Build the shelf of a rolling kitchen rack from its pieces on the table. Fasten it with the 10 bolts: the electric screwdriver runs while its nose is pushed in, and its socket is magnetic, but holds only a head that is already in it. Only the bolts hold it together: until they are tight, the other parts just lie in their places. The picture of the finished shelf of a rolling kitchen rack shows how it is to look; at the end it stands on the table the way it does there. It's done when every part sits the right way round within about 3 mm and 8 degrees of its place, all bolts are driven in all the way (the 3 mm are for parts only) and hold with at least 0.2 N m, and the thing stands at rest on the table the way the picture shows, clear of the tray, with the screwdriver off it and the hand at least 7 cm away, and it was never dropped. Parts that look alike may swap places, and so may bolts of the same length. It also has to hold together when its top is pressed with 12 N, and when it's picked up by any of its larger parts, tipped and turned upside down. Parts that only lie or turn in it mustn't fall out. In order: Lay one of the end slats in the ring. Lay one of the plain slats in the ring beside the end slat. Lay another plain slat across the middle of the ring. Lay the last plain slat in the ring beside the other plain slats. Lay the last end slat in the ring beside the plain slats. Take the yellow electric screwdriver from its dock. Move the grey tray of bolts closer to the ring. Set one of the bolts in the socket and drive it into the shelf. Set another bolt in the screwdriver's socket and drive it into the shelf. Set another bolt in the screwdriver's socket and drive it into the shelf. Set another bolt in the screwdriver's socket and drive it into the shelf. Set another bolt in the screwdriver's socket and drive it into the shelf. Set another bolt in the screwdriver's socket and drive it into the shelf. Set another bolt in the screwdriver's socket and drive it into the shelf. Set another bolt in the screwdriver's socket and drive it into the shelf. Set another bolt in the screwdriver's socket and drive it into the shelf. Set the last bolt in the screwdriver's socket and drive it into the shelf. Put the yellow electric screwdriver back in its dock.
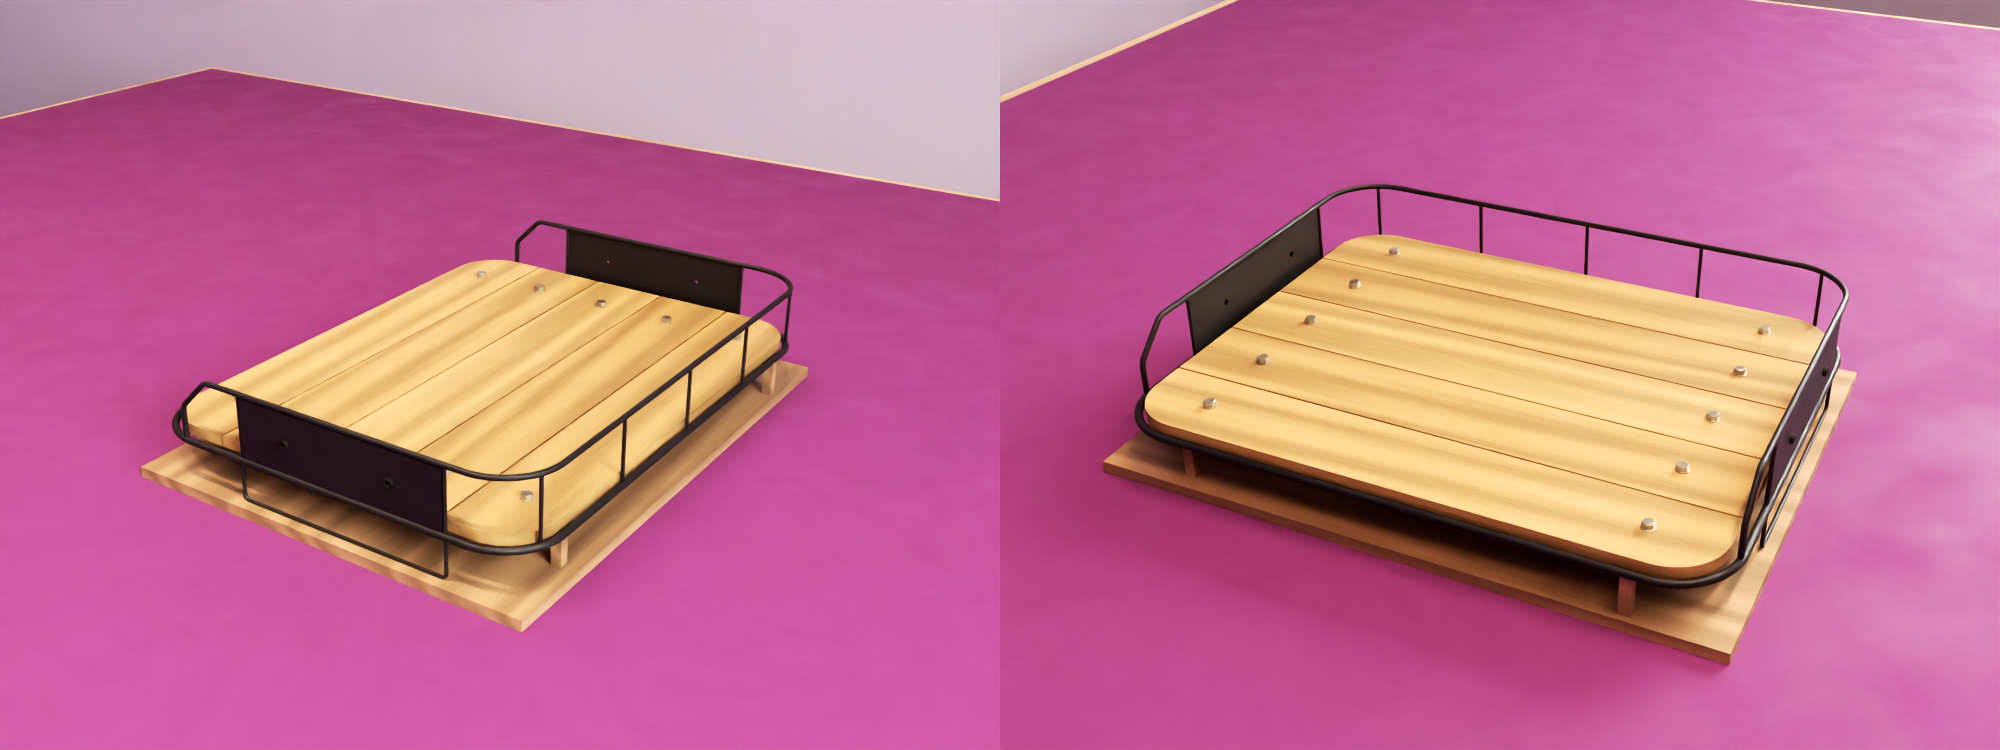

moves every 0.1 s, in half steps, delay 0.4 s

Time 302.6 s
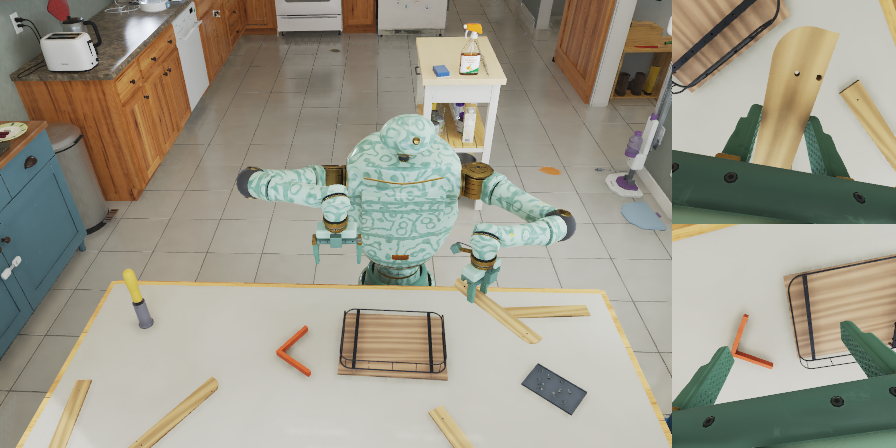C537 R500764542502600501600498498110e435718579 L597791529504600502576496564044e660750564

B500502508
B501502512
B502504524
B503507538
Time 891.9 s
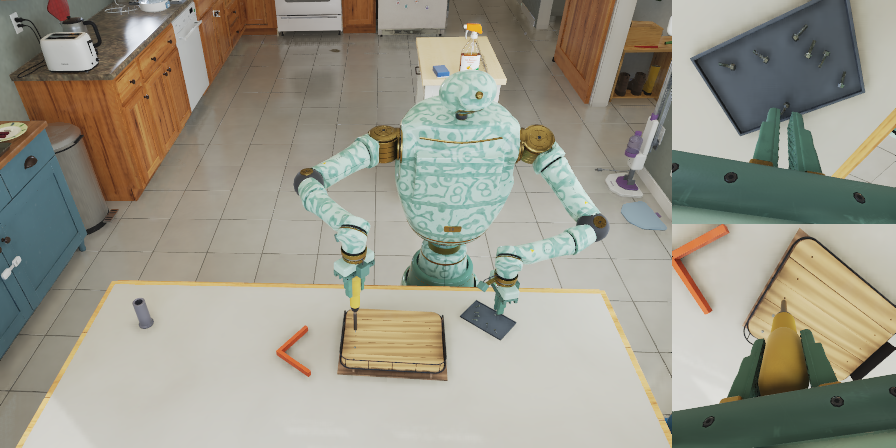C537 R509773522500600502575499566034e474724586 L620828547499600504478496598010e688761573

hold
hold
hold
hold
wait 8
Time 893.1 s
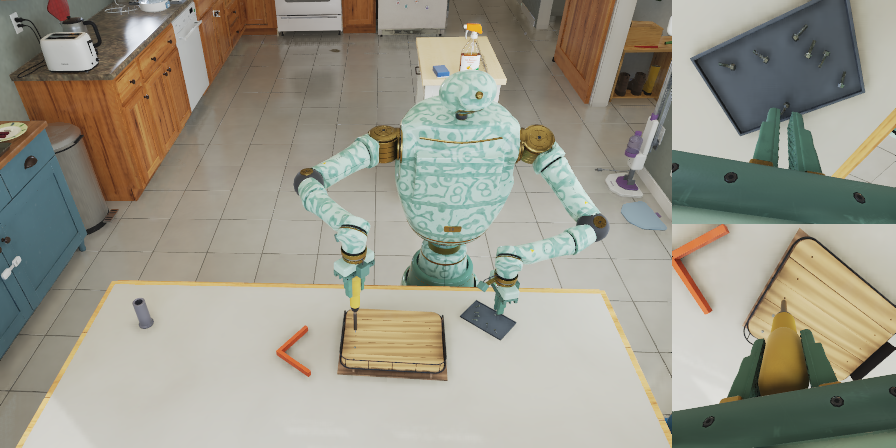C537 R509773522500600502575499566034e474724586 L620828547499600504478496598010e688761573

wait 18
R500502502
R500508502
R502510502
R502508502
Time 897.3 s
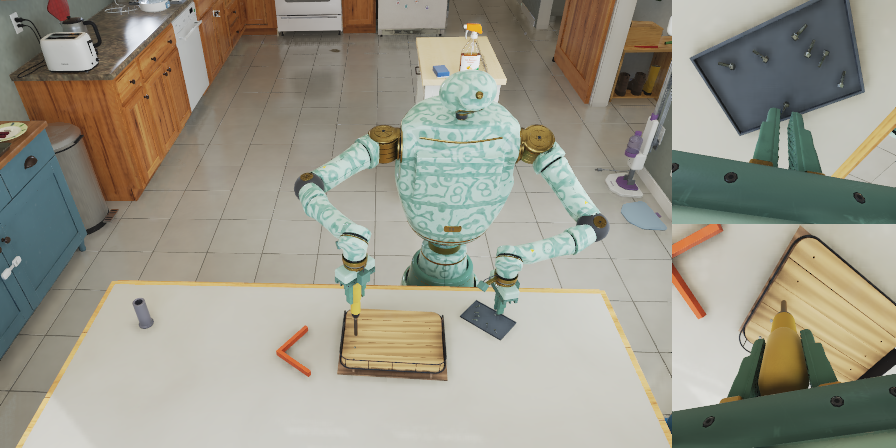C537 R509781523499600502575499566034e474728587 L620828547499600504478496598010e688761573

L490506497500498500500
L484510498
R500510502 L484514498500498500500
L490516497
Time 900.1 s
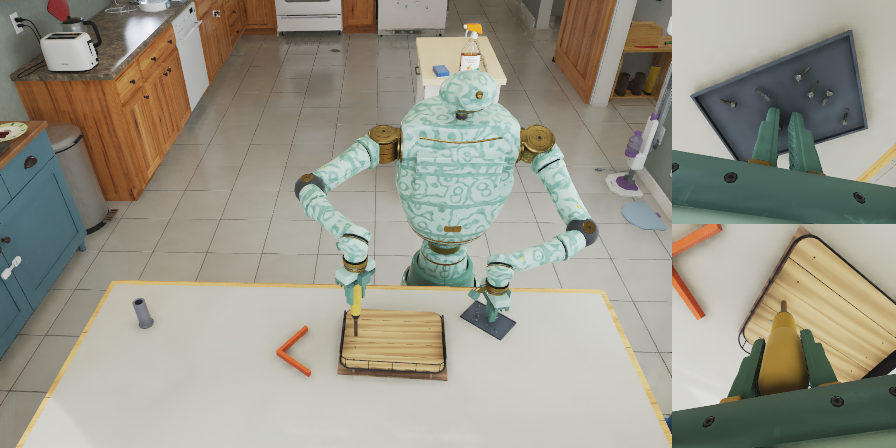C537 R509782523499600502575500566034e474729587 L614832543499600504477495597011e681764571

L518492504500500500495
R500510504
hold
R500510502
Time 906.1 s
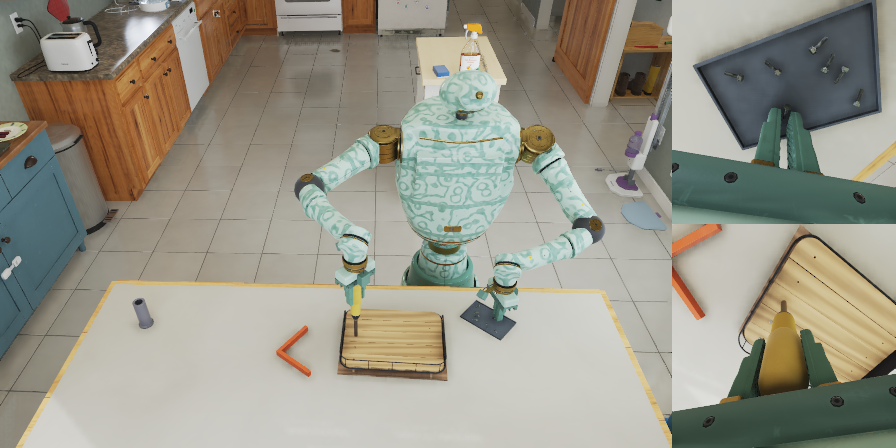C537 R509782523499600502575500566034e474730587 L620833544500600504473496596008e686763573

hold
L498500500
L494500497
L490500497
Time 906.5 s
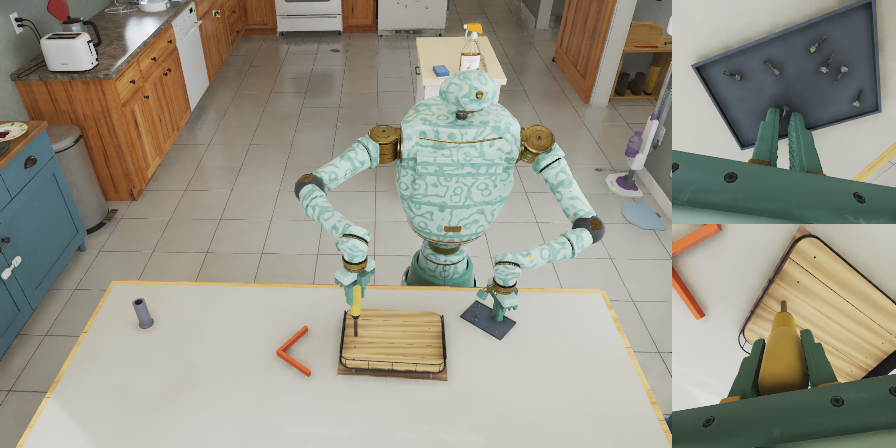C537 R509782523499600502575500566034e474730587 L620833544500600504473496596004e686763573

hold
hold
hold
hold
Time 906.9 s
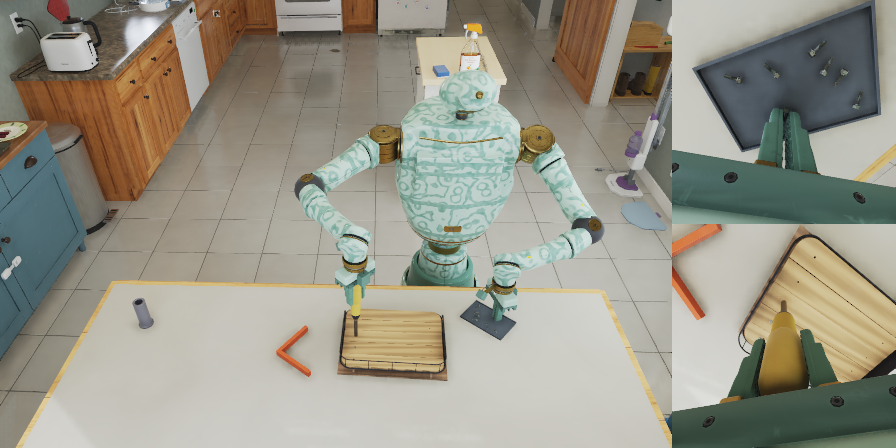C537 R509782523499600502575500566034e474730587 L619833543500600504473496596005e685763573

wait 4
L500500500500500500497
hold
hold
hold
L498498500
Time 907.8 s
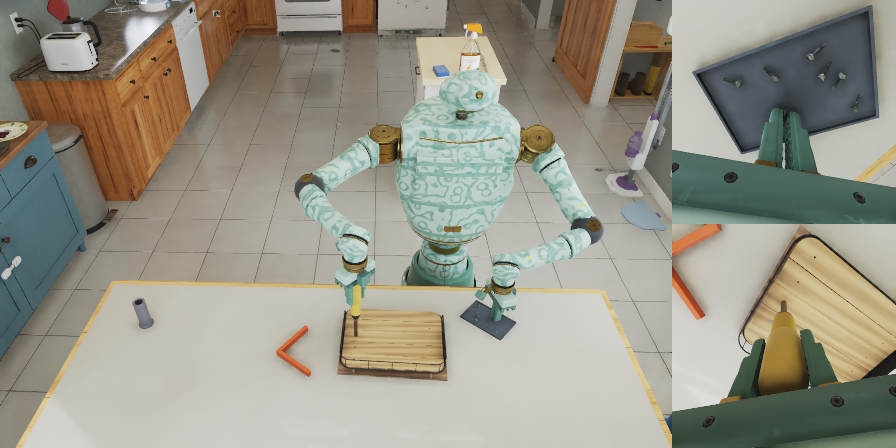C537 R509782523499600502575500566034e474730587 L618833543500600504473496596005e685763573

L498490500500500500504
L498478500500498500500
L495462493498484502500
L485450486496466504500
L470454475493446505500
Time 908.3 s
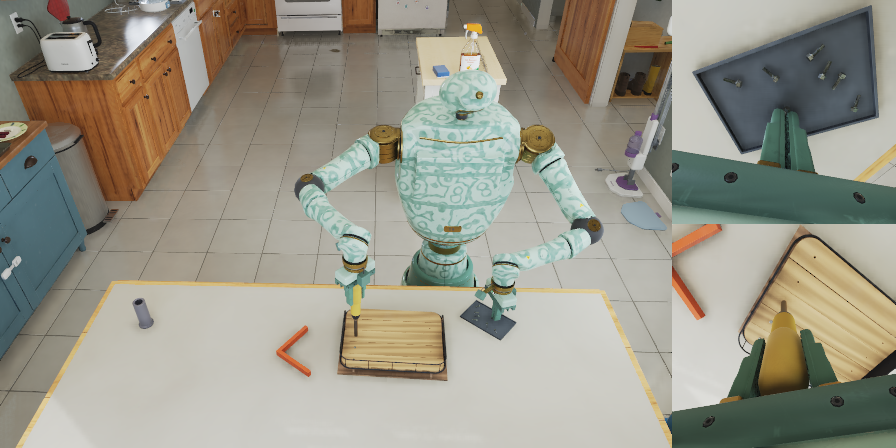C537 R509782523499600502575500566034e474730587 L618832543500600504473496596002e685763572

R502512502 L457468464489428507500
L452476457482424514500
L450476455472426521500
L452474453457440530500
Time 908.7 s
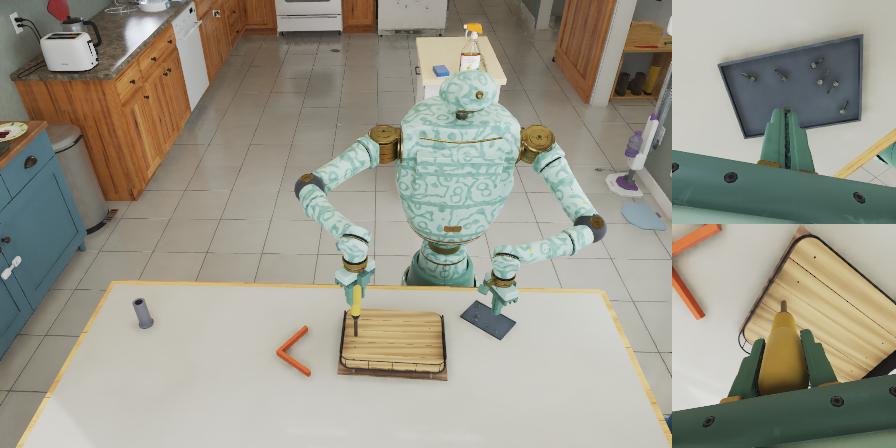C537 R509782523499600502575500566034e474730587 L616823541497600501455498589002e685760570

L455474451442458534500
L460476454432476535500
R500510504 L464476456424488535500
L466474460420494534500
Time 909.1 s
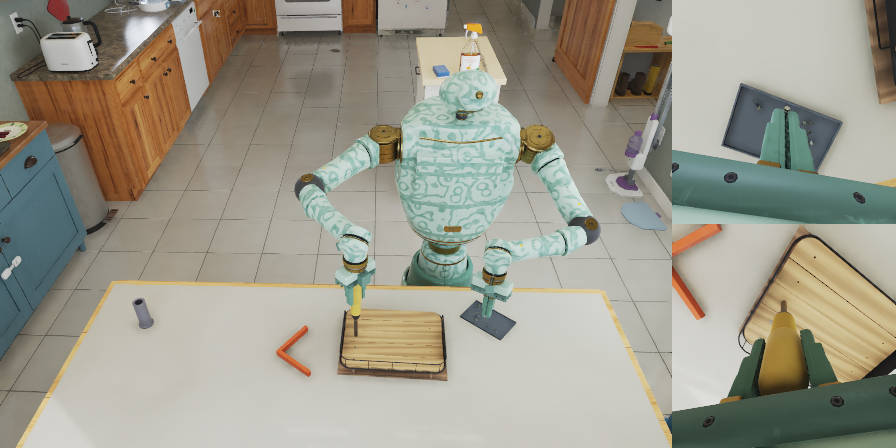C537 R509782523499600502575500566034e474730587 L606817531489597480414501552002e679759567

L467472467418496532500
L471470473423498530500
L474470477429502529500
L481478488446502521500
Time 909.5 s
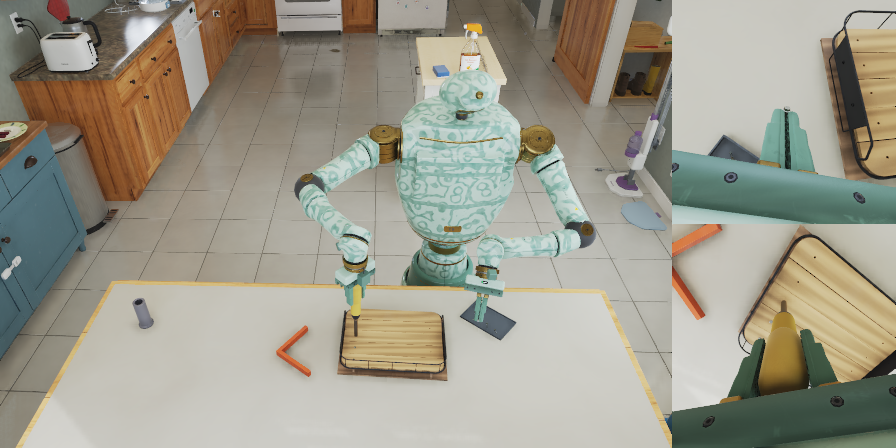C537 R509782523499600501575500566034e474730587 L599812521475575438407500536002e681768574

L488488497467502513500
L492494499483502506500
L498498500494500501500
R502512502
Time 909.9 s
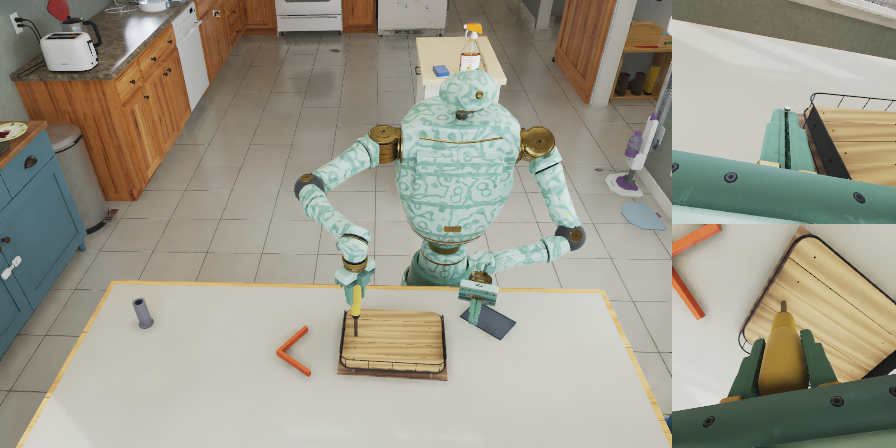C537 R509782523499600501575500566034e474730587 L592803513466522409406497535002e678777582

hold
hold
hold
hold
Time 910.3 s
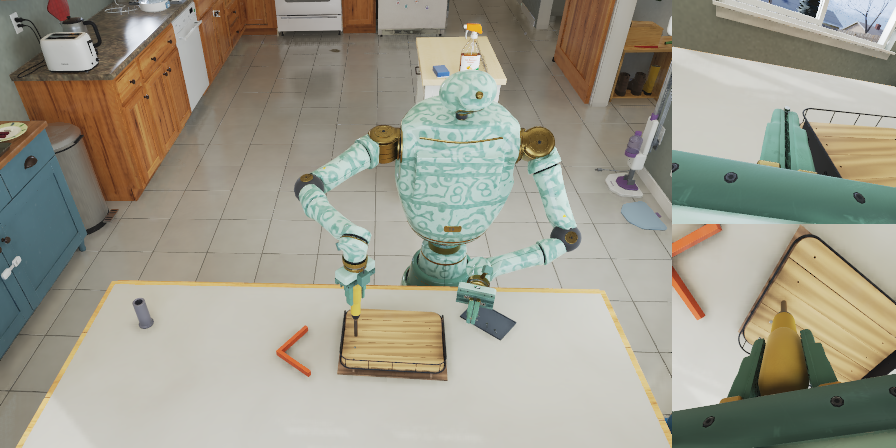C537 R509782523499600501575500566034e474730587 L591801513464505407407497536002e676780584

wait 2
R500510502
R500502502
R500492502
R500474502500500500500
R500456502
R502424500
R504406500
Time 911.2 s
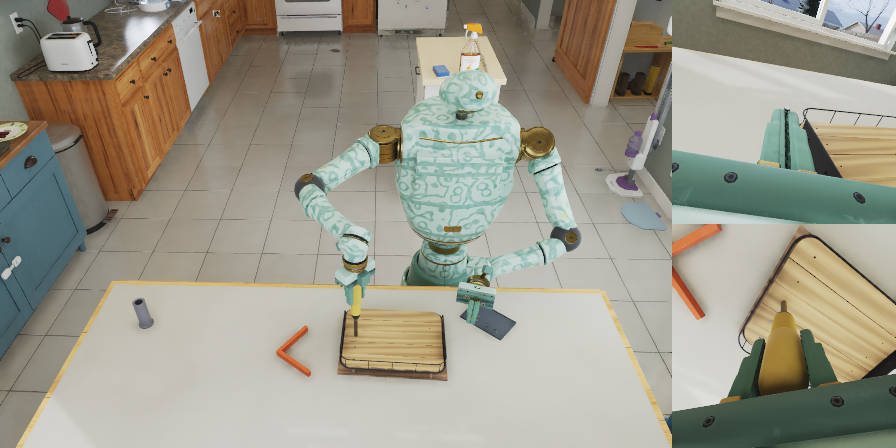C537 R509782523499600502575500566034e474729587 L591801513464506407407498536002e676780584

R512400499
R526406499
R555428493
R583456490
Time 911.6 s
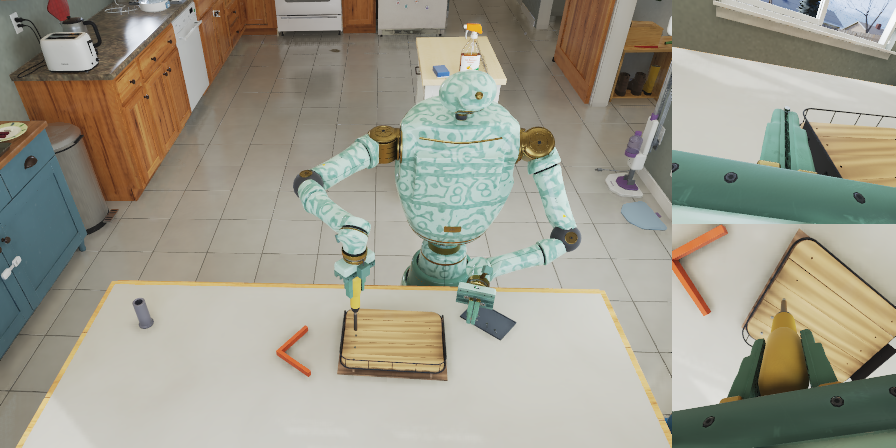C537 R509772523499600502575499566034e474725587 L591801513464506407407498536002e676780584

R597482494
R601494496 L500500500
R603498496
R603498494
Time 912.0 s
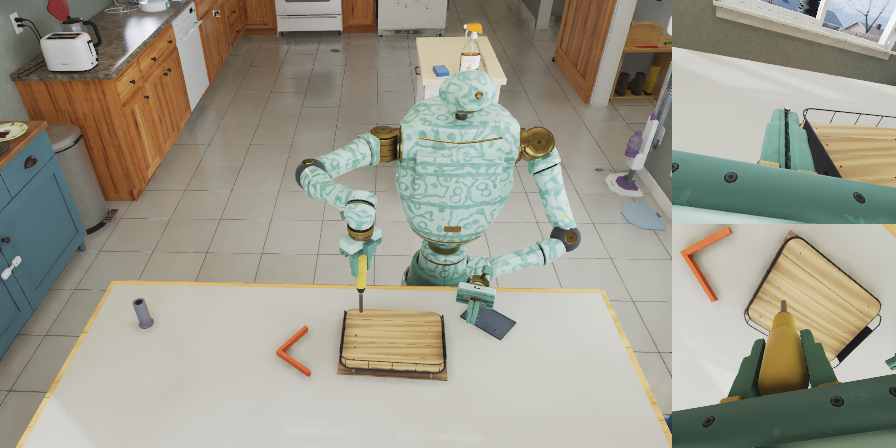C537 R516753522499600502575499566034e477714583 L591801513464506407407498536002e676780584

R601498496
R603496498
R601496494
R602496488
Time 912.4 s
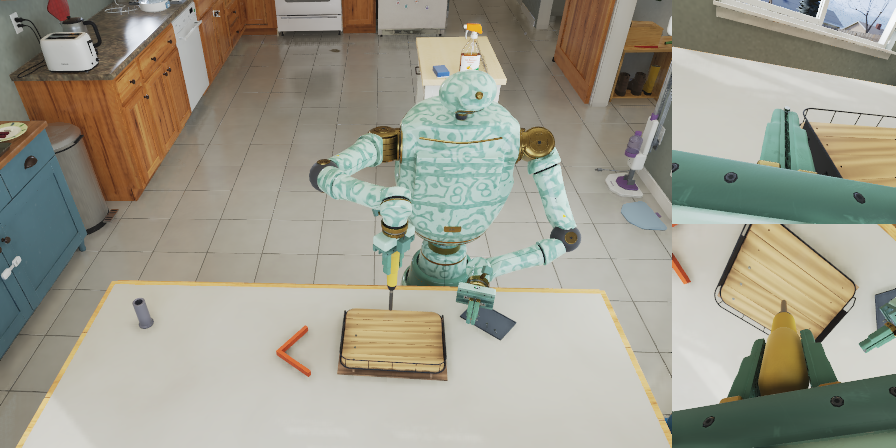C537 R535751521499600502575500566034e489710574 L591801513464506407407498536002e676780584

R601498490
R597498494
R591498495
R585496496
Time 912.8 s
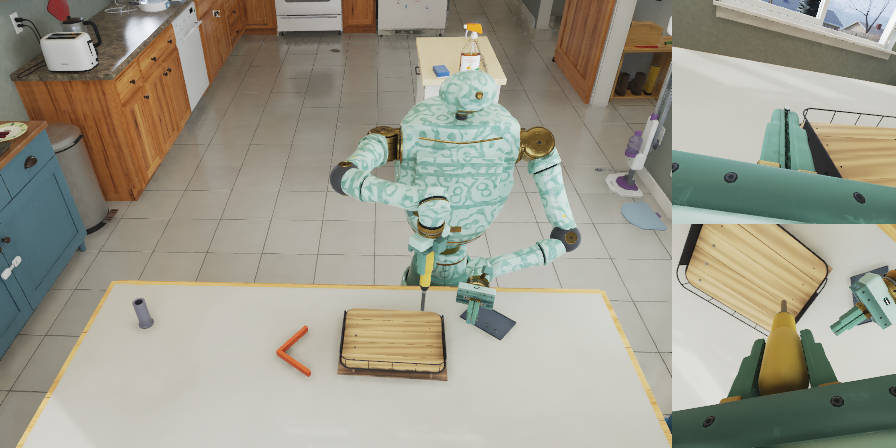C537 R558751520499600502575500566034e505707566 L591801513464506407407498536002e676780584

R563496496
R538496498
R516496500500500498500
hold
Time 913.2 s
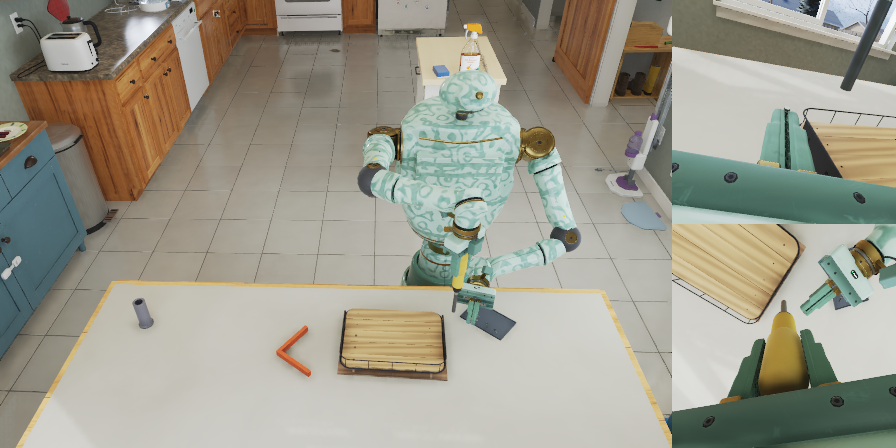C537 R582751518499600502575500566034e524706561 L591801513464506407407498536002e676780584

hold
hold
hold
hold
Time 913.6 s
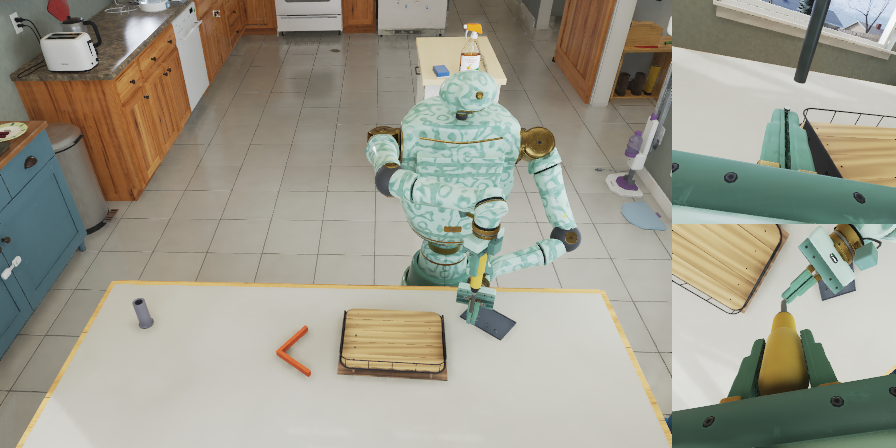C537 R592751517499600502575499566034e534706561 L591801513464506407407498536002e676780584

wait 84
R500500500
R500504500
R502508502
R502508502
R500506502
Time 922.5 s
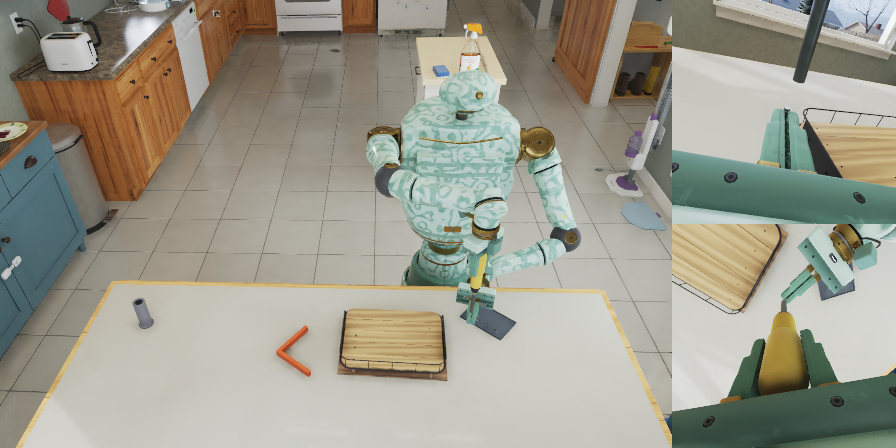C537 R592751517499600502575499566034e534706561 L591801513464506407407498536002e676780584

R500506502
R500508500
R502508500
R502506502
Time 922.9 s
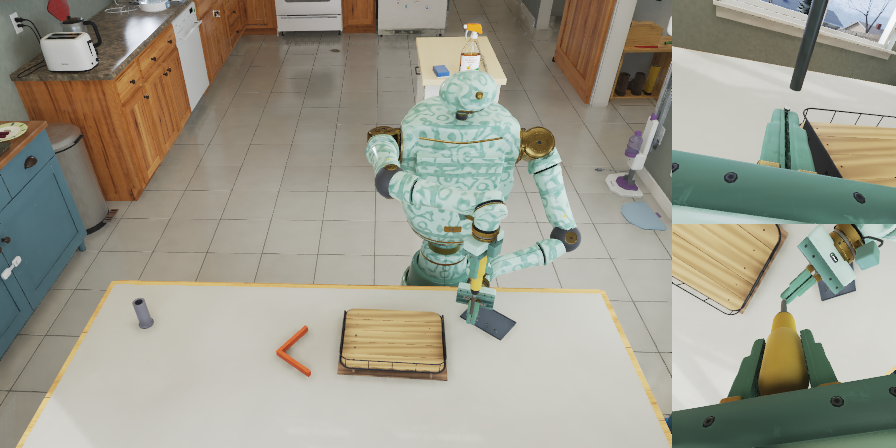C537 R592753517499600502575499566034e534707561 L591801513464506407407498536002e676780584

R502506502
R500508502
R500508502
R502506502
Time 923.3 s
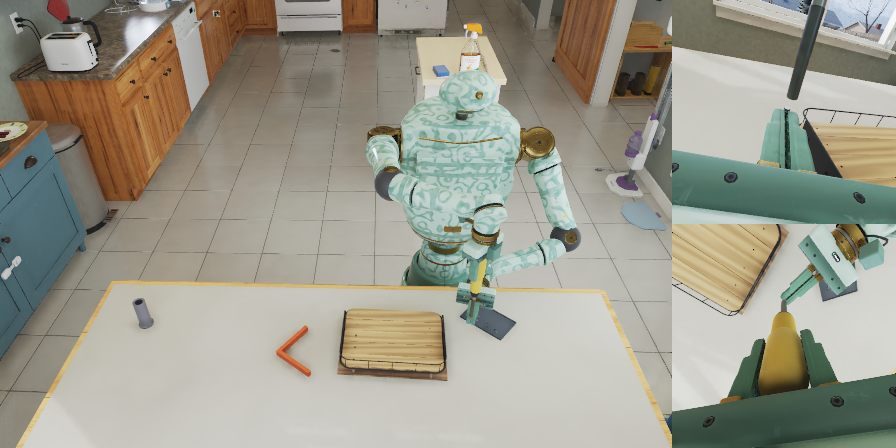C537 R592756517499600502575499566034e534709560 L591801513464506407407498536002e676780584

R502506502
R502508502
hold
hold
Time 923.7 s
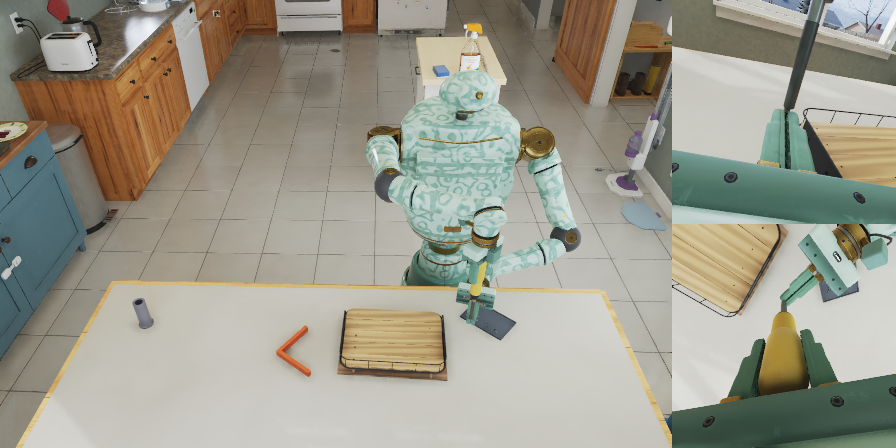C537 R593758517499600502575499566034e533710560 L591801513464506407407498536002e676780584

R500506502
hold
hold
R502506500
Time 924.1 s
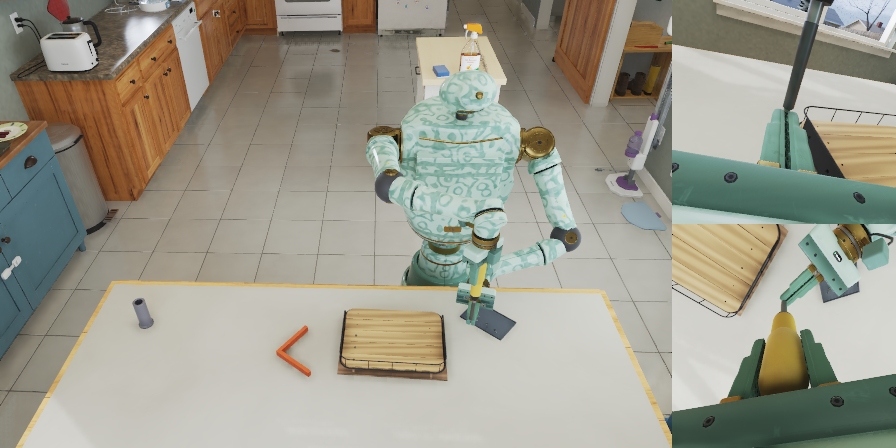C537 R593759517499600502575499566034e534711560 L591802513464507407407497535002e676780584

hold
R500506502
hold
R500506502 L500494502
